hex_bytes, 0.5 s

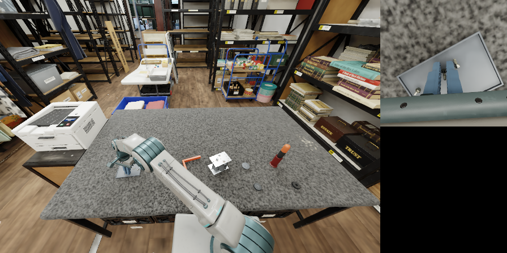R -396 746 415, -6 98 -21, -96 0 28, 8. Base. Camera 763, 0 66 75, 100 0 0

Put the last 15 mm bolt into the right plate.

82C77A65A7F784E84DFFF800800800
